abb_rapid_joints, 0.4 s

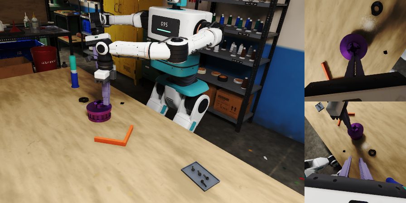R joints 74 66 -69 121 -84 73 13, 423 -180 941, 16 43 -89, 66 -72 -23, 30. L joints 84 12 -90 70 -95 87 4, 529 39 846, 0 0 -100, -82 -57 0, 4. Torso joints 332. Base. Camera 1010 854 1337, -61 -64 -46, -74 67 6
T_ROB_R: MoveAbsJ [74.2,66.0,-68.7,120.7,-84.4,72.9,13.0], vmax, fine, tool0;
T_ROB_R: g_MoveTo 30.0;
T_ROB_L: MoveAbsJ [84.0,11.7,-90.2,70.4,-95.2,86.6,4.0], vmax, fine, tool0;
T_ROB_L: g_MoveTo 3.6;
Set_torso [332.2];
Set_base [0.0,0.0,0.0];

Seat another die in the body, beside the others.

T_ROB_L: MoveAbsJ [83.9,11.7,-90.3,70.3,-95.3,86.6,3.9], vmax, fine, tool0;
T_ROB_L: g_MoveTo 18.6;
Set_base [0.1,0.1,0.0];
